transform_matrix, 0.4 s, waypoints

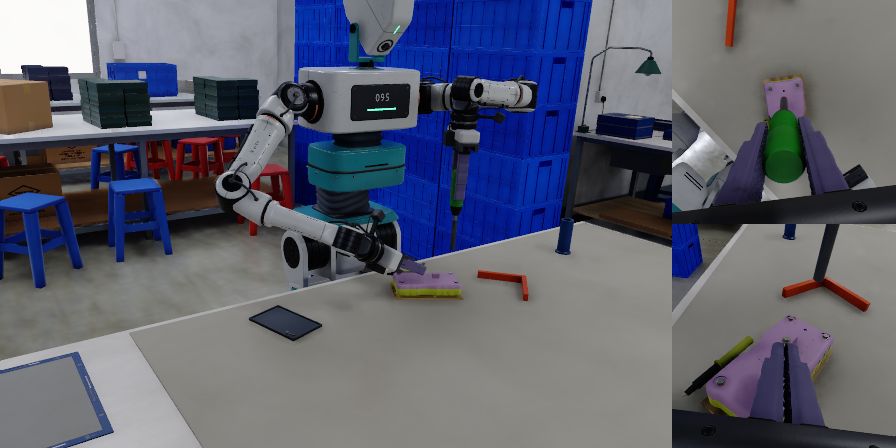R 390 -40 835, 0 89 -46, 100 0 0, 3. L 418 44 1033, 0 0 -100, 87 -50 0, 32. Base. Camera 1428 -1003 1401, -79 53 -31, 55 83 3
right matrix: 0.006 1.000 0.001 0.390 0.455 -0.004 0.890 -0.040 0.890 -0.005 -0.455 0.835; gripper: 0.003
left matrix: 0.501 0.866 0.000 0.418 0.866 -0.501 -0.001 0.044 -0.001 0.001 -1.000 1.033; gripper: 0.032
base: 0.000 0.000 0.000

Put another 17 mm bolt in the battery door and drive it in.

right matrix: 0.007 1.000 0.002 0.411 0.150 -0.003 0.989 0.019 0.989 -0.007 -0.150 0.847; gripper: 0.004
left matrix: 0.500 0.866 0.001 0.418 0.866 -0.500 -0.002 0.044 -0.002 0.002 -1.000 1.033; gripper: 0.000
